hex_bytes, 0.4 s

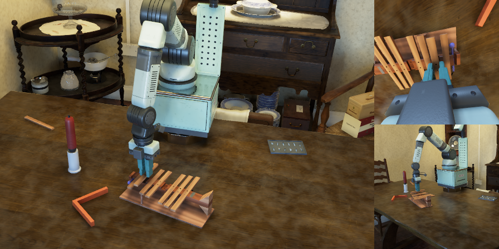R -106 984 1316, 6 100 -3, -89 7 45, 16. Camera 1072, 2 51 86, 100 -4 0

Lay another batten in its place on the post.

800807853800800800FFF
